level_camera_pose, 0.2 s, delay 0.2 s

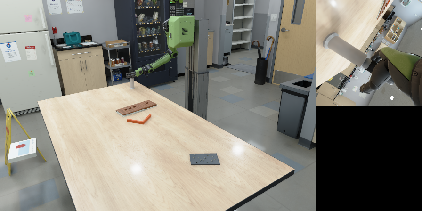R -316 642 2276, -99 7 10, -10 4 -99, 75, tips 15 2 124, 21 92 125, 4 92 125, -12 93 122. Base. Camera 778, -2 40 92, 100 4 0
R421661819401507510490504401075t500500500i500500500m500500500r500500500 B500500500

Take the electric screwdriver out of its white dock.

R415661820401507514486504401076t499499500r500499500
